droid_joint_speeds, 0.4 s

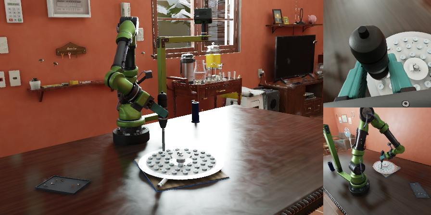R joints 13 12 -29 123 19 100 8, 297 -47 948, 22 76 -62, 96 -27 0, 37. Camera 1256 -786 1228, -77 60 -21, 62 79 -3

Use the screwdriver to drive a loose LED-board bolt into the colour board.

[0.08, 0.16, -0.06, -0.17, -0.09, 0.18, -0.16, 1.00]
